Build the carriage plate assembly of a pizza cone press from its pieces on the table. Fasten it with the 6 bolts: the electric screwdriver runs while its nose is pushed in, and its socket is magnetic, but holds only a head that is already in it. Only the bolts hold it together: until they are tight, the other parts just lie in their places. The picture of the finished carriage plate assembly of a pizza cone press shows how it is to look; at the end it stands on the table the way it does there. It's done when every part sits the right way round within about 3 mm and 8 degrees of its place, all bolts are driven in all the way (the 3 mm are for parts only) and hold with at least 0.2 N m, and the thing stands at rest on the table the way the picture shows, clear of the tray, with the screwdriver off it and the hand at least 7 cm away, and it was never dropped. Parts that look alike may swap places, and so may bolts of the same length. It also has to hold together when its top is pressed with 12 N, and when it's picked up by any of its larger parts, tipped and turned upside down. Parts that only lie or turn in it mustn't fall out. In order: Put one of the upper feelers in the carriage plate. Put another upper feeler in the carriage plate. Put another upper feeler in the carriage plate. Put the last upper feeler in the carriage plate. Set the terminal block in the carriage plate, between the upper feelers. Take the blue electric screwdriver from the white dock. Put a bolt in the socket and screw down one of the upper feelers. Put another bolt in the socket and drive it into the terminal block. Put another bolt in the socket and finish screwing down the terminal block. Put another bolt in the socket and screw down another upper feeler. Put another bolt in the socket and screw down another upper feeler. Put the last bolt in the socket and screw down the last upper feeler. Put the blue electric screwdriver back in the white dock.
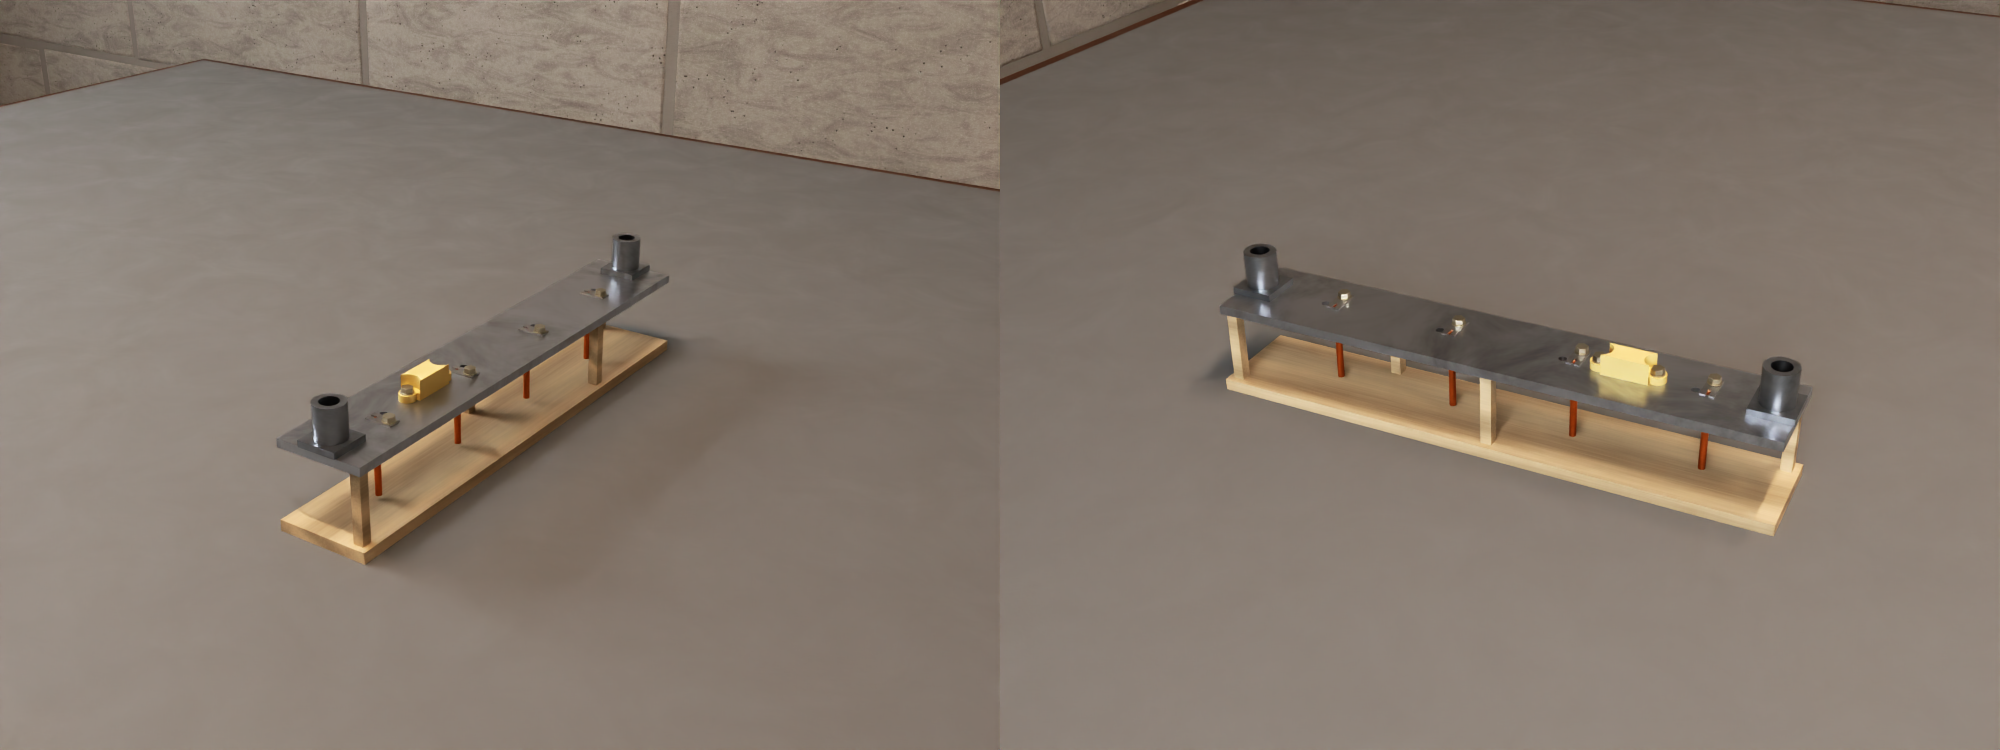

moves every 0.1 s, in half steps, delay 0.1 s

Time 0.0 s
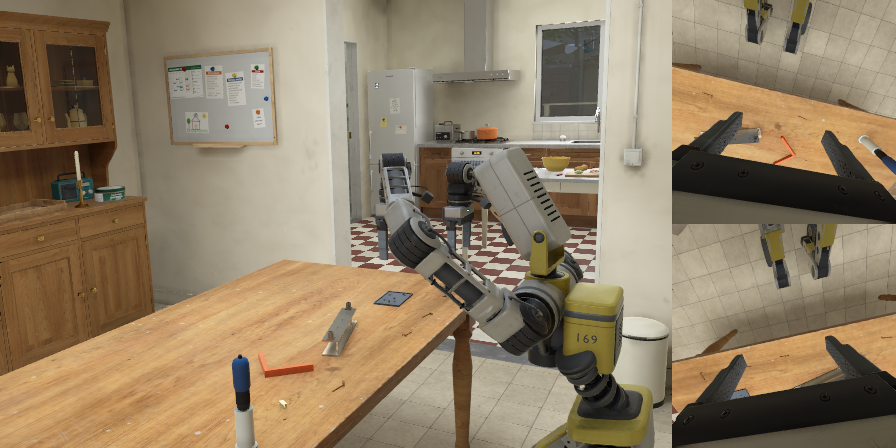C511 R584608688500600500449499414110e629587734 L533596640500600501450501414110e538574576

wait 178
R500496500 L500496500
R500484500e500484500 L500484500e500484500
R500472500e500470500 L500472500e500470500
R500462500e502460501 L500462500e498460499
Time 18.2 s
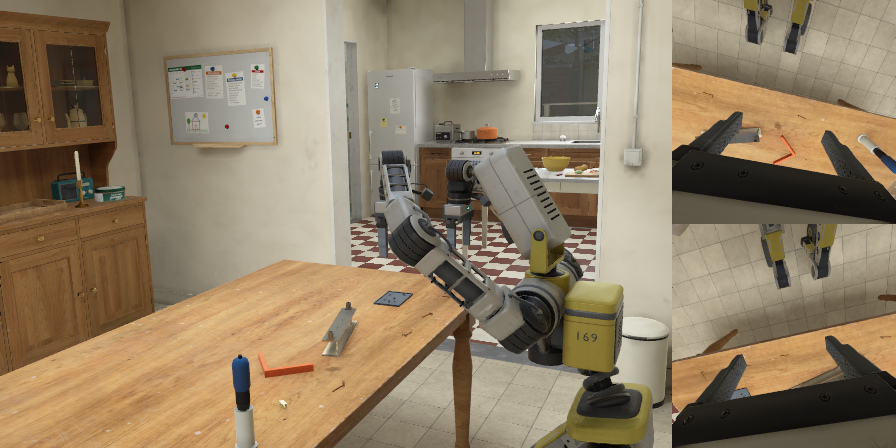C511 R584605688500600500450499414110e629585734 L533594640500600501450501414110e538573576

R500454500e500452500 L500454500e498452499
R500442500e500442500 L500442500e498442499
R500436500e499434502 L500436500e498434499
R500432500e500428504 L500432500e495428497
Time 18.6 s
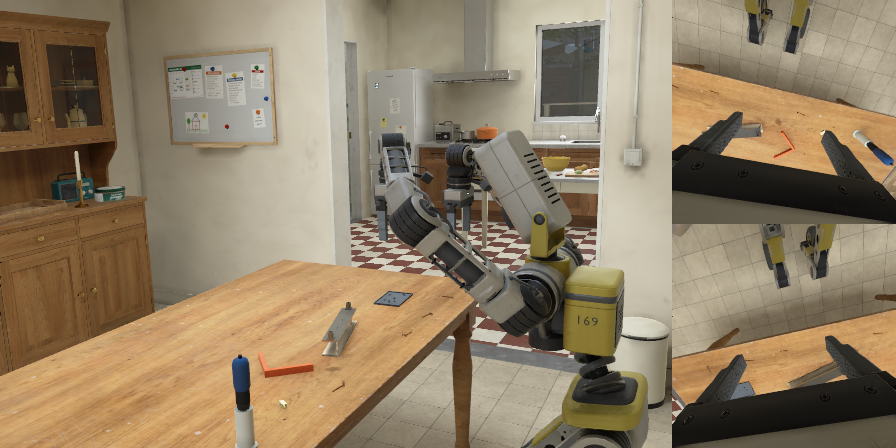C511 R584594688500600500449499414110e630575733 L533582640500600501450501414110e538563576

R500432500e497424508 L502430501e491422496
R500432500e495422511 L502430501e484418495
R500434500e492422516 L500434500e476418494
R500438500e489426521 L500438500e468422491
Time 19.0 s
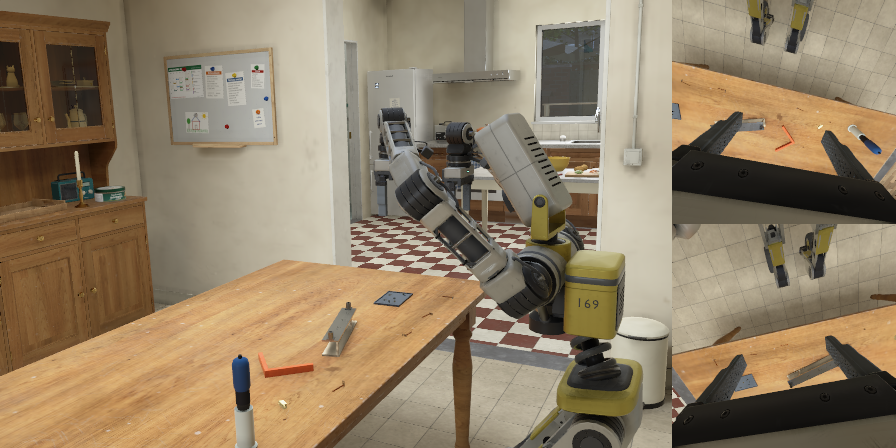C511 R584579688499600499449499414110e631561731 L533568640500600502450501414110e542550577

R500446500e485432526 L499446502e462426492
R502456501e482442529 L499454502e458434492
R502466501e480452530 L499466502e456444491
R500478500e482464529 L500478500e456458491
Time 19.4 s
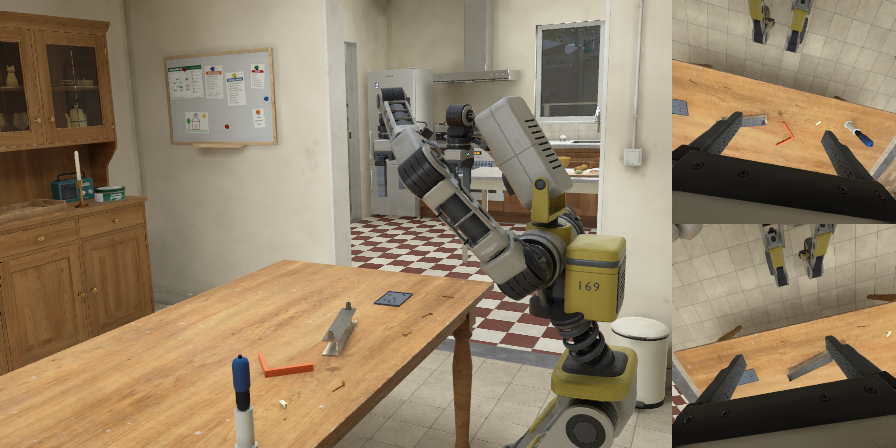C511 R584568688499600499450499414110e632550730 L533557640500600502450502414110e543538577

Re484478525 L500490500e462472492
Re490486520 Le471482493
L499500502
hold
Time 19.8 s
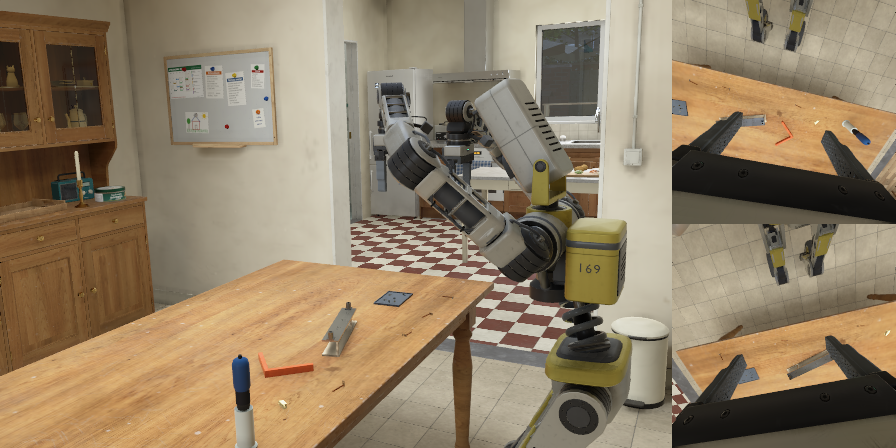C511 R584566688500600500450499414110e629545733 L533555640500600501450501414110e538533576

hold
hold
hold
hold
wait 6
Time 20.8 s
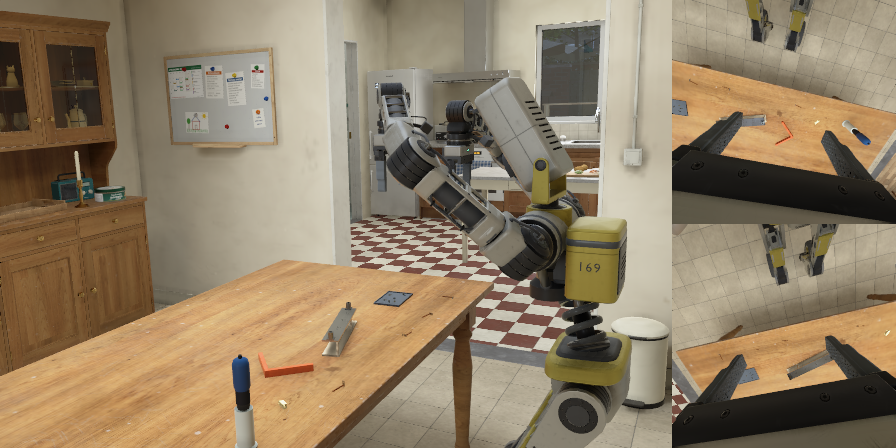C511 R584566688500600500449499414110e629545734 L533555640500600501450501414110e538533576

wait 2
B500500497
R505500503500502500500 L501500506500502500500 B501500488
R513500509500506500500 L505500518500506500500 B502500475
R522500517500508500500e528500509 L508500532500508500500 B503500461
R529500518500510500500 L513500539500510500500 B504500449
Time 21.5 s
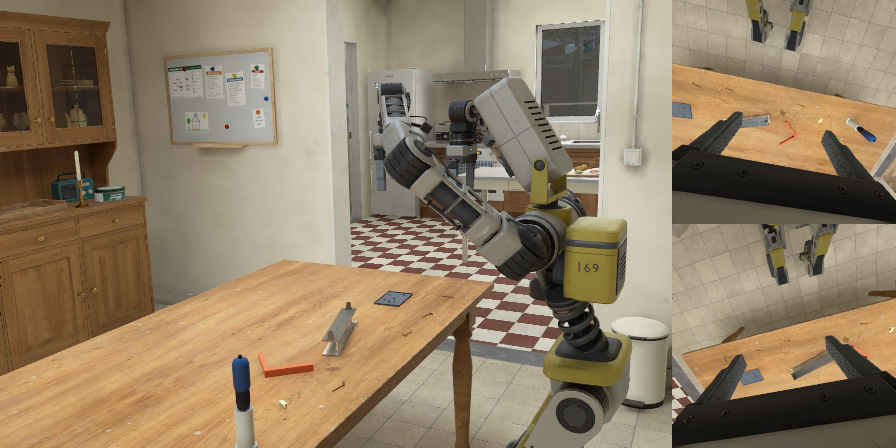C511 R587566691500600500445500417110e635545734 L534555645500600501445501417110e536533581

R531498515500512500500e536500507 L514500538500512500500 B504500439
R528498511500510500500 L514500533500510500500 B505500432
R523498508500508500500e529498500 L514500526500508500500 B505499427
R516500505500506500500 L511500519500506500500 B505499426
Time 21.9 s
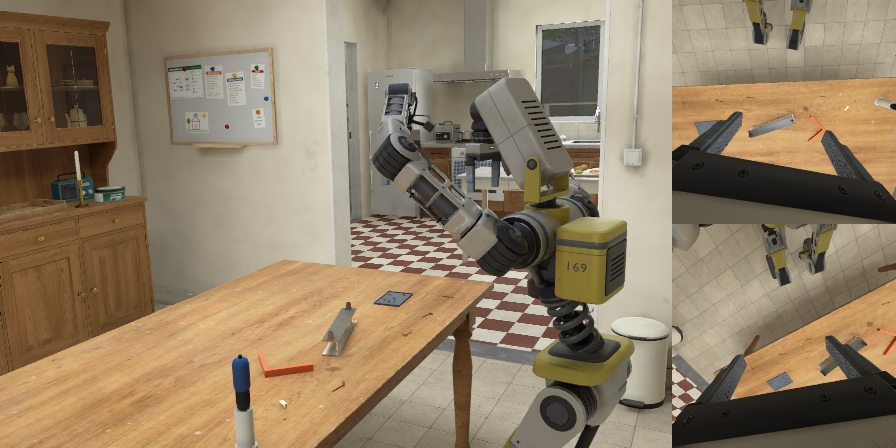C511 R606566701499600500425500433110e661546733 L543555670501600500426501433110e532532606

R511500502 L507500512 B505500427
R503500499 L502500501 B505500431
R494500498500498500500 L493500493 B505500438
R487500499500496500500 L489500488500496500500 B504500447
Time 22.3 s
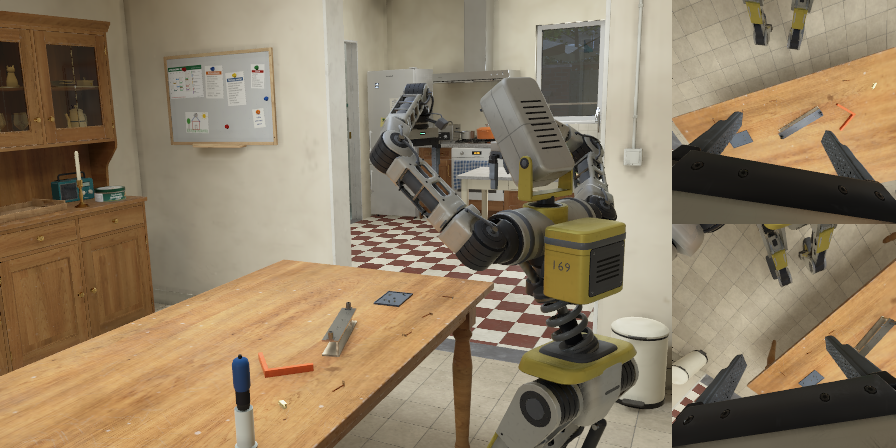C511 R624566706499600500413499451110e687546725 L555555690501600500413501451110e532532632

R479500499500494500500 L482500484500492500500 B503500458
R474500500500492500500 L476500478500490500500 B502500471
R468500501500490500500e466500512 L471498474500490500500 B501500485
R464500500500488500500 L469500470500490500500 B505500501
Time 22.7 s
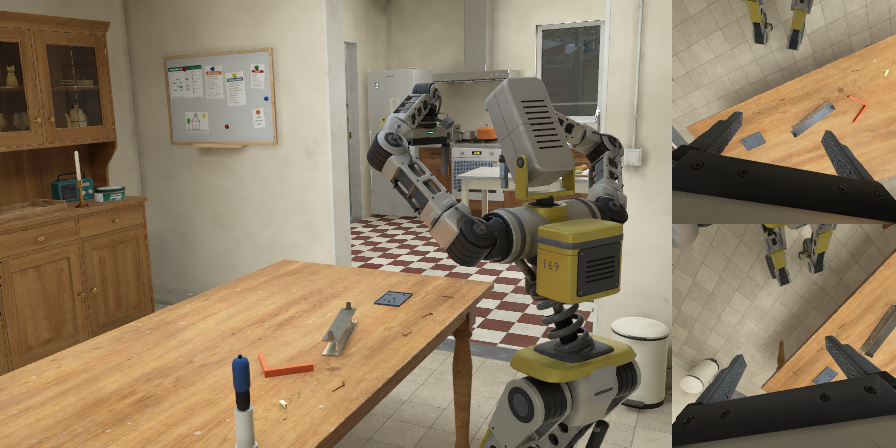C511 R632566707499600500408499462110e695545719 L562555699501600500408501461110e530533643

R460500500500486500500 L466500468500488500500 B516500516
R457500501500486500500 L465500470500486500500e476498460 B531500531
R457502503498486499500 L465502473500486500500 B545501543
R464502500498488499500 L472502473500488500500 B554502551
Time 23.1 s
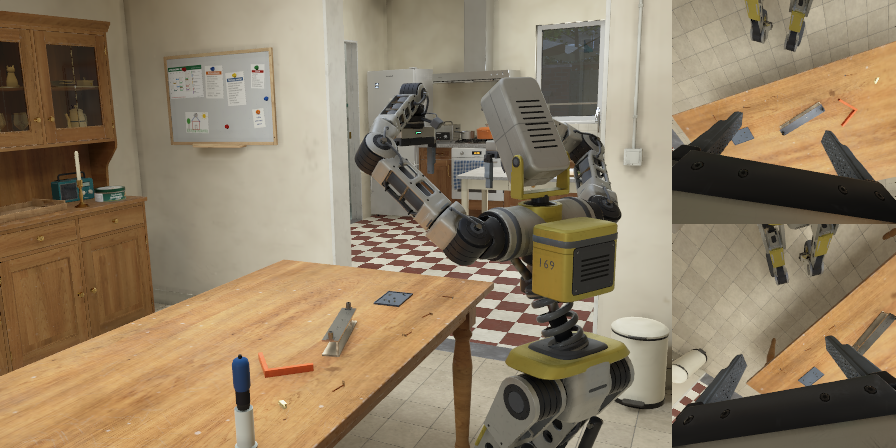C511 R621566711499600500412499452110e680544729 L553554695500600501412500452110e521533638

R472500499500490500500 L480502475498490499500e491500470 B557503554
R483500496 L488500482 B555503552
L497498493500498500500 B548503546
R507500500500502500500 L504498505500502500500 B537502536
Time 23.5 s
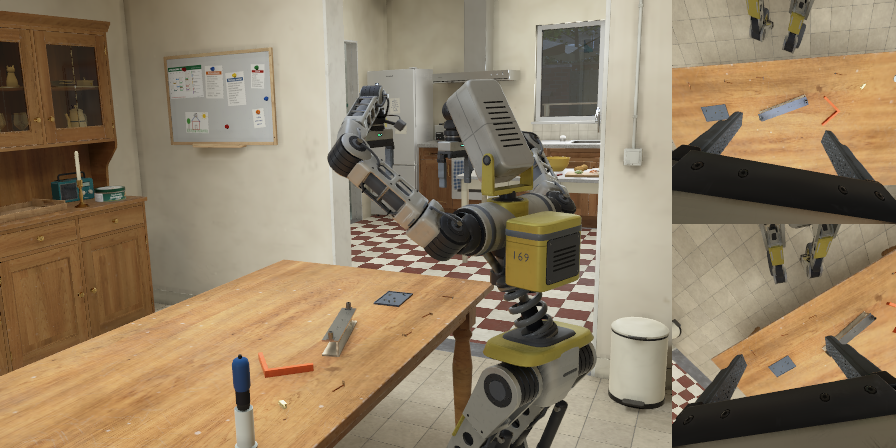C511 R585566729500600499427499431110e645544756 L523555697501600500428501431110e506533635

R518498502500506500500 L512498515500506500500 B523501523
R530498505502510501500 L519498526502510501500
R535498508502510501500 L523498531502512501500
R531498508500508500500 L519498526500510500500
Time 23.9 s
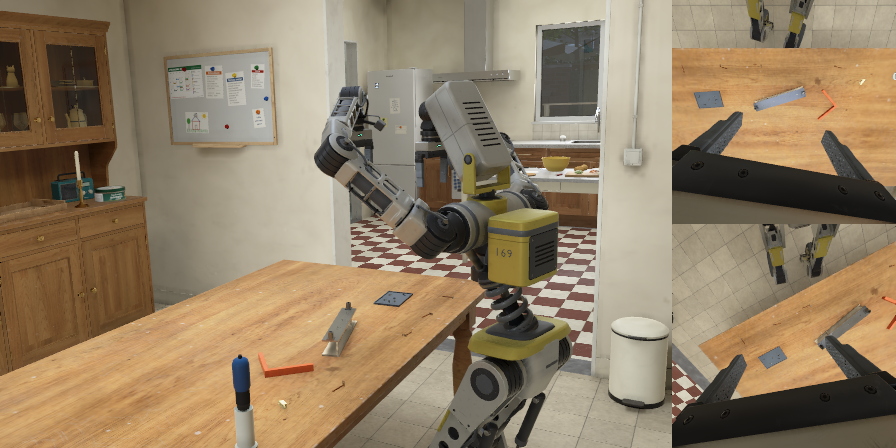C511 R574567737500600500430500429110e632544767 L513555702501600501430501428110e500533639

R516500505500506500500 L508500517
L499502509
hold
hold
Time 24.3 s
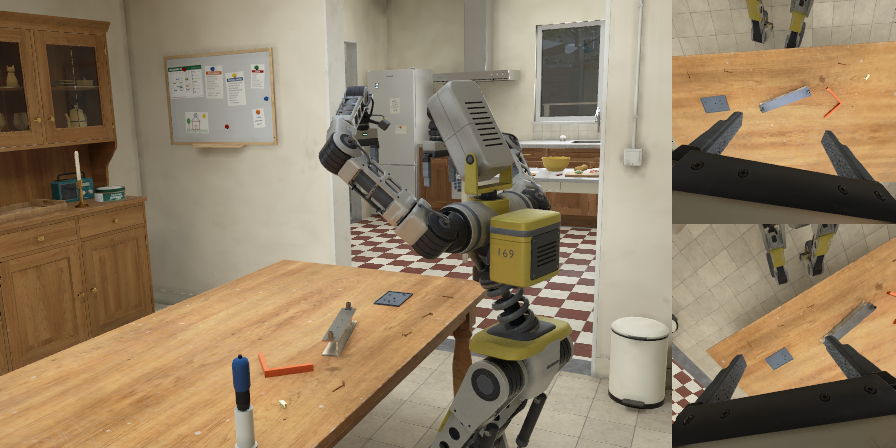C511 R579567737500600500427499432110e636545767 L516555706501600500427501432110e502533643

hold
R500500500 L500500500
hold
R500500500
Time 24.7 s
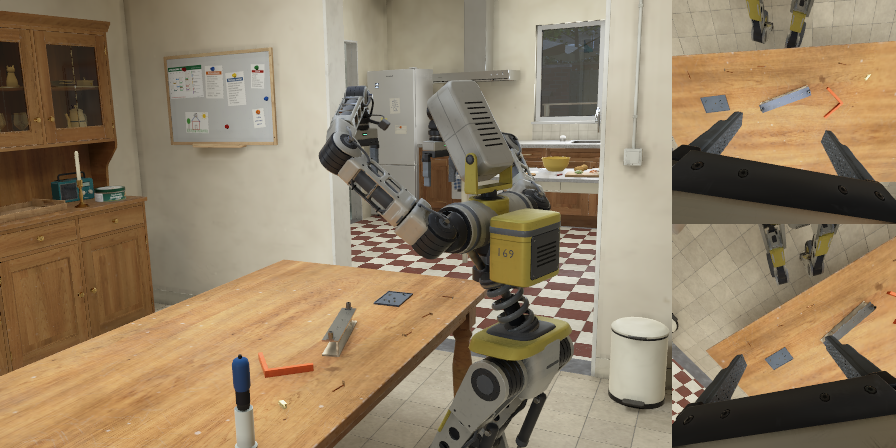C511 R579566737500600500427500432110e636545767 L516555706501600501427501432110e502533643

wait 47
L500502500500500500460
L503510502500504500460
L508520503500508500460e499500494
L513542506500514500460e497500491
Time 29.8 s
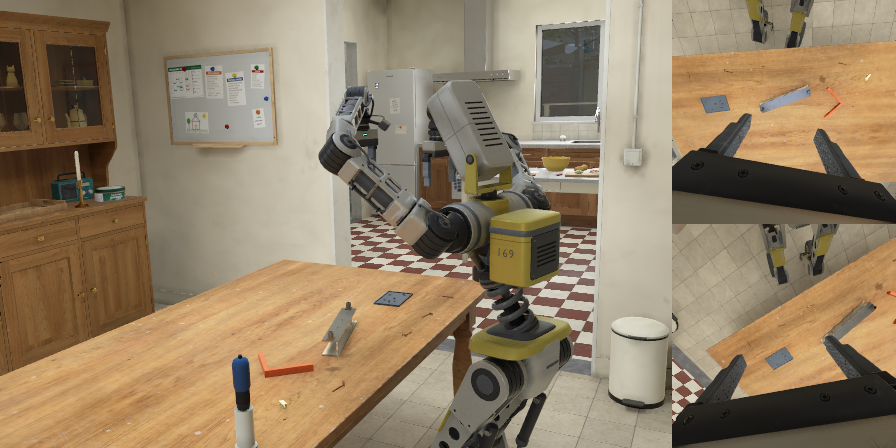C511 R579566737500600500427500432110e636545767 L516556706501600501426501432072e502533643

L520566510500522500460
L525586514500530500477
L529594514500534500500e478530508
L535598513500536500500
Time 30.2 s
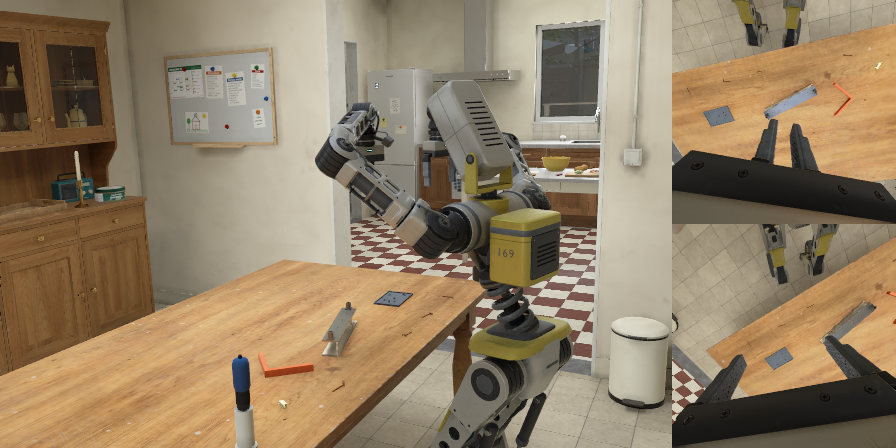C511 R579566737500600500427500432110e636545767 L520569708501600500416501445018e499536642

L536602511500536500500
L534604510501536498500e481536521
L531606508501536498500
L530606510500536500500
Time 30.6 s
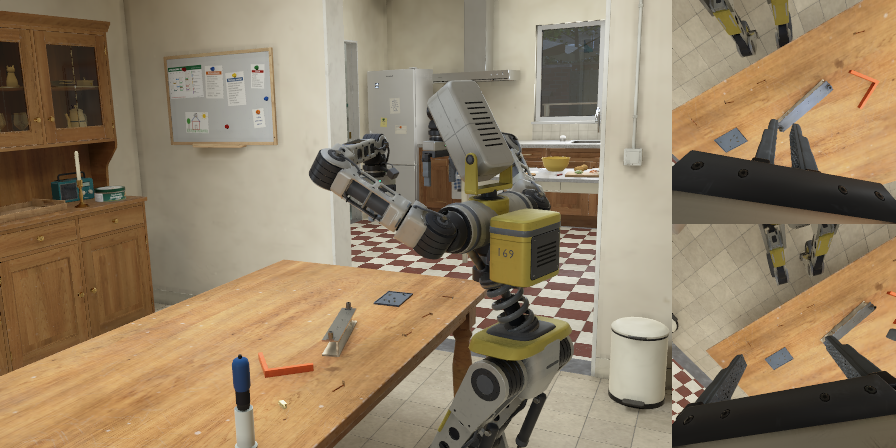C511 R579566737500600500427500432110e636545767 L528591711501600500405501469018e495543646

L532604513500538500500
L533602515500538500500
L533602515500536500500
L532602516500536500500
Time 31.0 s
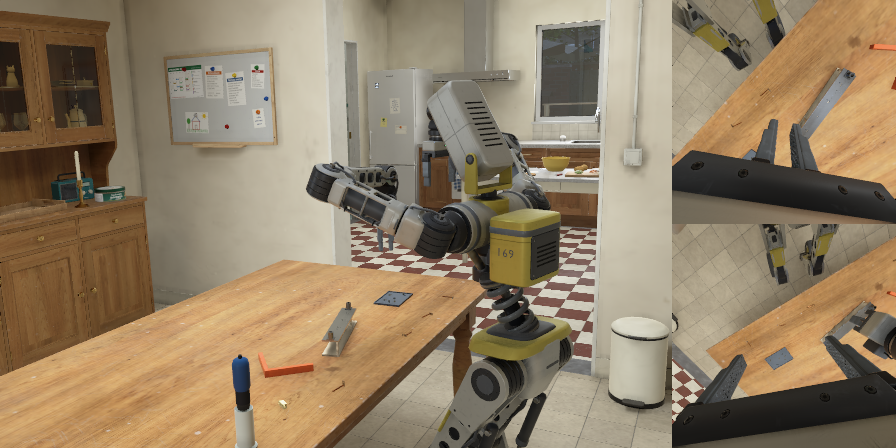C511 R579566737500600500427500432110e636545767 L535614713501600500400501497018e493553655

L532602516503536499500
L532600513503536499500
L533598512500536500500e514548545
L530600512500536500500
